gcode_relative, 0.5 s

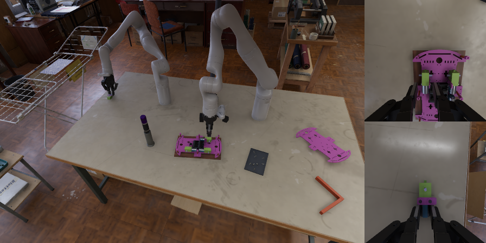R 93 -771 793, 36 7 -93, 18 -98 -1, 19. L 360 73 861, -1 -1 -100, 98 19 -1, 30. Camera 1136 250 1712, -66 -28 -69, -32 94 -8

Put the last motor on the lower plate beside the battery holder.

T1 G91 G1 X0.2 Y-0.1 Z17.4 A0.0 B0.0 C0.0 S9.1
